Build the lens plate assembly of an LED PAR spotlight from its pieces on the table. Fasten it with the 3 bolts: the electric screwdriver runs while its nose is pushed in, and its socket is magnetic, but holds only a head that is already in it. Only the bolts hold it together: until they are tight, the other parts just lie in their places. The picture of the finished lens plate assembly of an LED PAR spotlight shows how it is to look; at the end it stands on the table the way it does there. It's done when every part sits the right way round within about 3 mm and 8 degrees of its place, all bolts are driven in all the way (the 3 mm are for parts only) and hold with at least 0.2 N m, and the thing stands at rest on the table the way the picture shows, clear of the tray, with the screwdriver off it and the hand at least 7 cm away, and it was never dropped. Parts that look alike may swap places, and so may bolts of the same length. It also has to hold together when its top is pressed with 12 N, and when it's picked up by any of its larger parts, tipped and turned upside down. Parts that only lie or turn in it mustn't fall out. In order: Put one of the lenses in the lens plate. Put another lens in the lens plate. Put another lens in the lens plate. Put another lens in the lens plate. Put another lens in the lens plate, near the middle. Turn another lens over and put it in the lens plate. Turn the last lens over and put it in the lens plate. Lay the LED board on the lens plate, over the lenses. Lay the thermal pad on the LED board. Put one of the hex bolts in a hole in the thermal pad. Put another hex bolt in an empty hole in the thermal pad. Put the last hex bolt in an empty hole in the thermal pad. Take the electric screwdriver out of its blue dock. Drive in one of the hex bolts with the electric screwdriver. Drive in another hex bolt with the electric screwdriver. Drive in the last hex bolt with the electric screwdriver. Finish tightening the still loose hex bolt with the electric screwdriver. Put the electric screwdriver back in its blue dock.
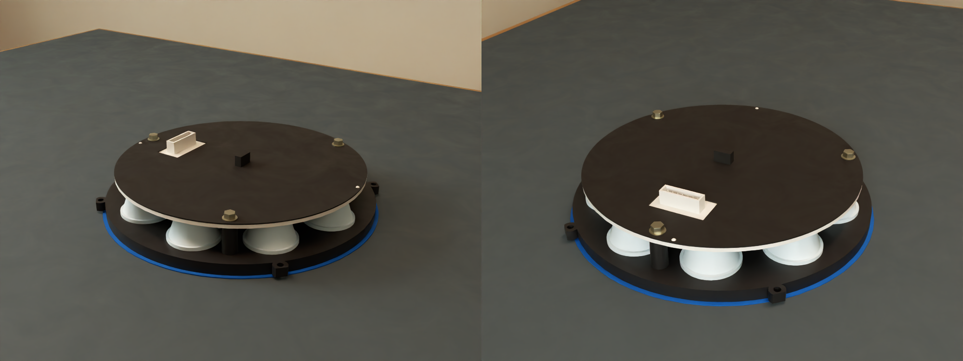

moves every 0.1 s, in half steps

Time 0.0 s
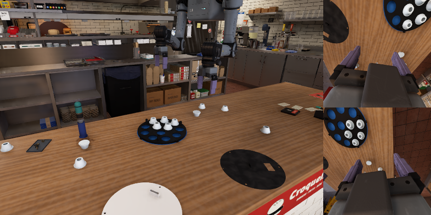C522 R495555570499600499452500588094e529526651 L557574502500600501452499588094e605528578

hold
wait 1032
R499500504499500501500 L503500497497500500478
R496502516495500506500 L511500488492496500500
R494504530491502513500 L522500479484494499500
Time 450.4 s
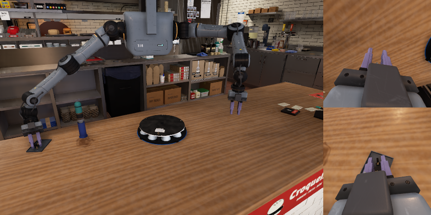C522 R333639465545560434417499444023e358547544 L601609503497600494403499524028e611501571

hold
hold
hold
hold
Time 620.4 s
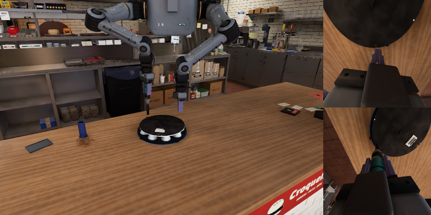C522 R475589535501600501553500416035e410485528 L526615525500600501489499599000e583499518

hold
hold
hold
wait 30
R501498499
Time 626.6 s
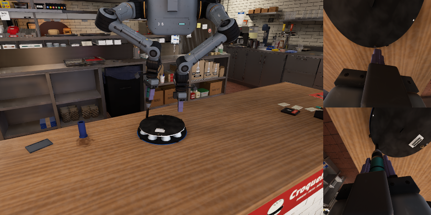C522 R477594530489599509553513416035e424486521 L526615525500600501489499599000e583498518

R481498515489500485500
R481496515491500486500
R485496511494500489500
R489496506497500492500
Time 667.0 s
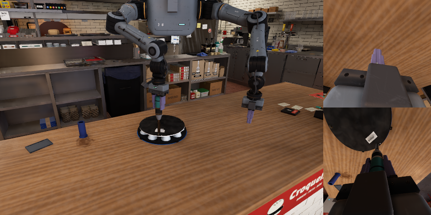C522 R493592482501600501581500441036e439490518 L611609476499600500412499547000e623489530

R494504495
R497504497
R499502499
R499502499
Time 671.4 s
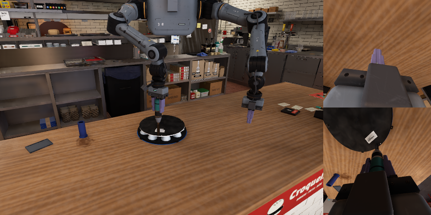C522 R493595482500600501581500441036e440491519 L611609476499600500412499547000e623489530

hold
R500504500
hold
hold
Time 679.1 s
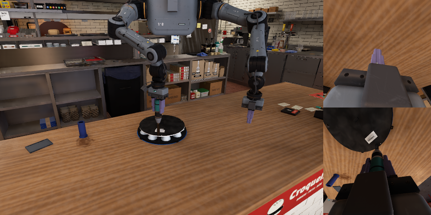C522 R493596482500600502581501442036e440495520 L611609476499600500412499547000e623489530

R500482500
R500478500
R499462499
R494452500
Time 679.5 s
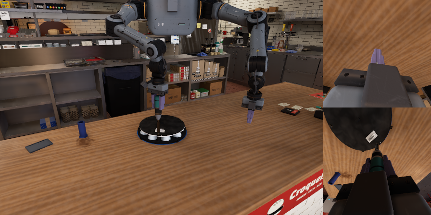C522 R493591482501600501581500442036e438493520 L611609476499600500412499547000e623489530

R469456504500504500500
R434468510500512500500
R406480514500520500500
R400484515501520499500
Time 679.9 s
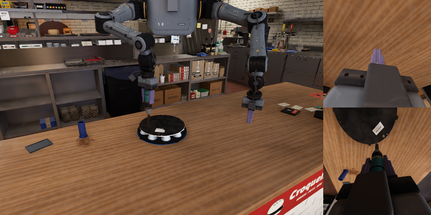C522 R480584484501600501576500435036e424489522 L611609476499600500412499547000e623489530

R400488515503520500500
R397492515501520501500
R399494516500520500500e424486542
R402494516500520500500
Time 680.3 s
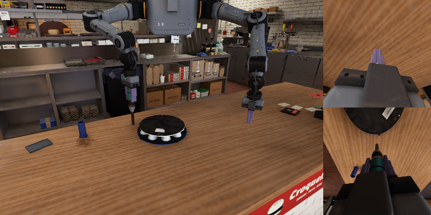C522 R455582488501600501564500423036e406487531 L611609476499600500412499547000e623489530

R404492513500518500500
R404490513500518500500
R402490513500520500500
R400490512500520500500
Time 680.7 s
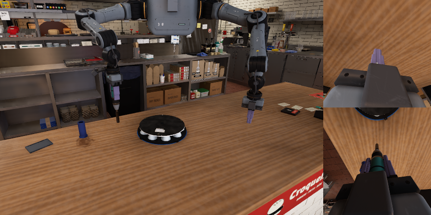C522 R434580491502600501552500414036e392485541 L611609476499600500412499547000e623489530

R402490513499520501500
R400488515500520503500e458480546
R400488515501518501500
R399488513500518500500
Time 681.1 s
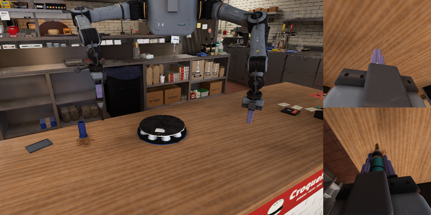C522 R412578494501600501539501408036e383481552 L611609476499600500412499547000e623489530

R400490515500520500500
R402492513500520500500
R407492510500520500500
R418492509499520501500
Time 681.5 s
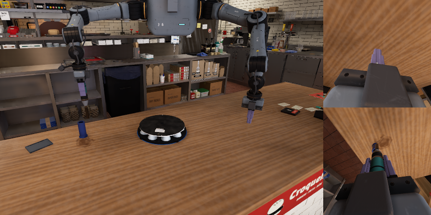C522 R391577496501600501524500403036e377479561 L611609476499600500412499547000e623489530

R442498510499516501500
R469506510
R489506506500502500500
hold
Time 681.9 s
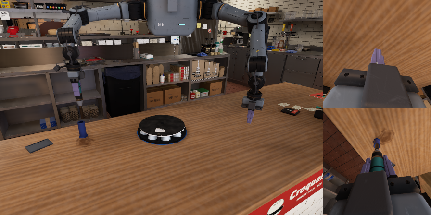C522 R385578498501600500519500402036e376479564 L611609476499600500412499547000e623489530

hold
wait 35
R496502499
R490508499
R486514501
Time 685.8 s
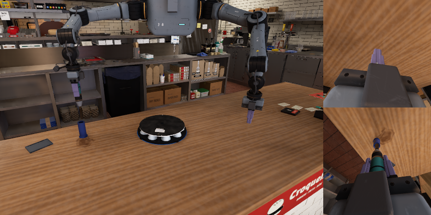C522 R384579498501600500519500402036e376480564 L611609476499600500412499547000e623489530

R483518501
R484520499e504502493
R490522499
R496524499
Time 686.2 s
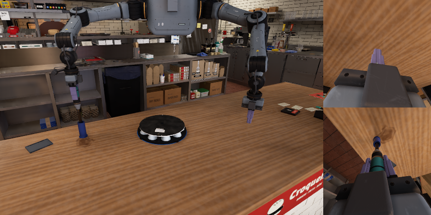C522 R381584498501600500519500402036e377481562 L611609476499600500412499547000e623489530

R499524501
R501526501
R501530499
R501538499
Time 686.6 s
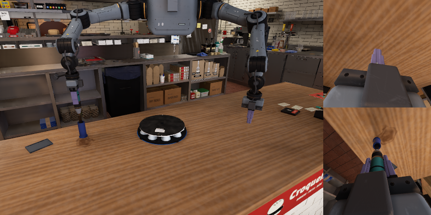C522 R381591498501600500519500402036e378484561 L611609476499600500412499547000e623489530

R503546497
R500548497
R499540499
R497528500
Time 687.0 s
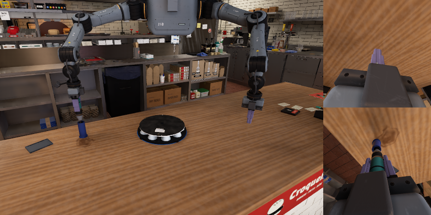C522 R382601498501600501519500402036e381489558 L611609476499600500412499547000e623489530

R499516499
R500512500
R500510500
R500510500
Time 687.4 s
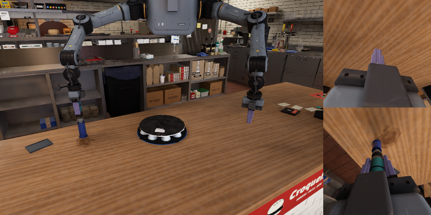C522 R382604498501600500519500402036e383491557 L611609476499600500412499547000e623489530

R500508500
R499506499
R499502499
hold
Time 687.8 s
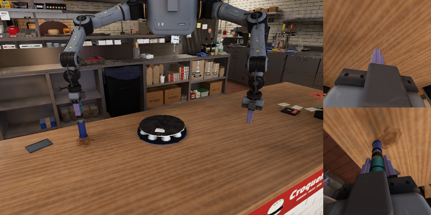C522 R382606498502600501519501402036e383492556 L611609476499600500412499547000e623489530

hold
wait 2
R499502499500500500528
hold
hold
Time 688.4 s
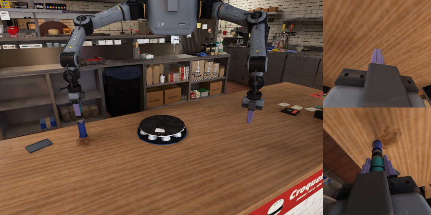C522 R382606498502600501519501402038e383492556 L611609476499600500412499547000e623489530

hold
R500502500
hold
hold
hold
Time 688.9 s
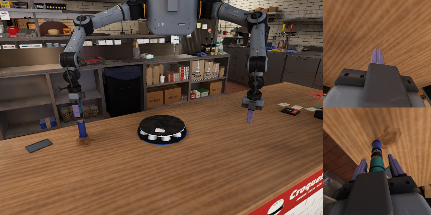C522 R382607498502600501519501402064e384492556 L611609476499600500412499547000e623489530

R500492500
R500478500
R500456500
R500432503
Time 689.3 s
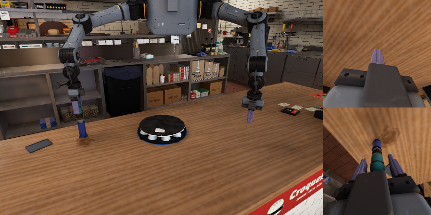C522 R382600498501600501519500402064e382489558 L611609476499600500412499547000e623489530

R501420501
R501420499500500500500e481458518
R503424497
R501432499
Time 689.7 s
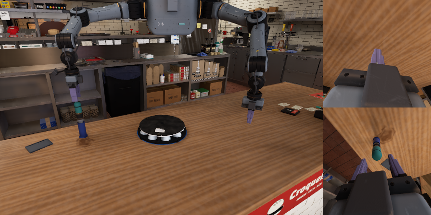C522 R382584498501600500519500402064e377481562 L611609476499600500412499547000e623489530

R499448501
R499464501
R499480501
hold
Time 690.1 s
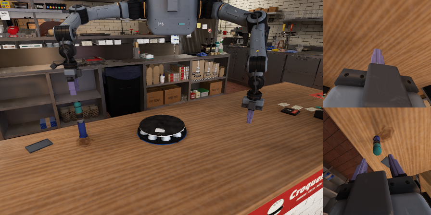C522 R382575498501600500519500402064e375477565 L611609476499600500412499547000e623489530

hold
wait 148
L500500500500500500540
L500500500500500500540
L500500500500500500540
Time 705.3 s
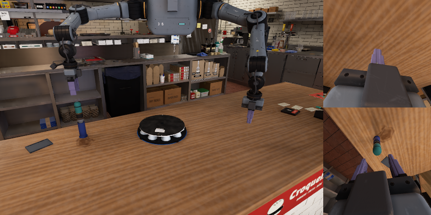C522 R382575498501600501519500402064e375477564 L611609476499600500412499547000e623489530

L500500500500500500540
L500500500500500500540
L500500500500500500530
hold
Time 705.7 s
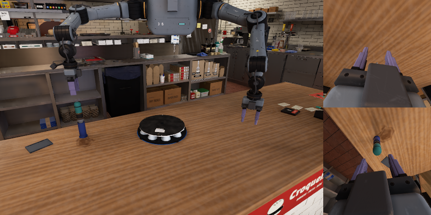C522 R382575498501600501519500402064e375477564 L611609476499600500412499547052e623489530

hold
hold
hold
hold
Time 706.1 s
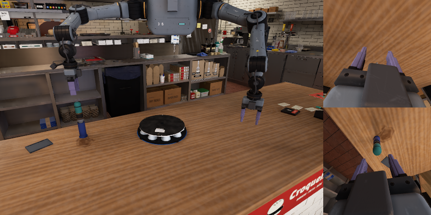C522 R382575498501600501519500402064e375477564 L611609476499600500412499547061e623489530

hold
hold
hold
hold
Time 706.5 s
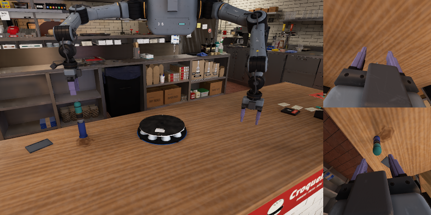C522 R382575498501600501519500402064e375477564 L611609476499600500412499547061e623489530

done
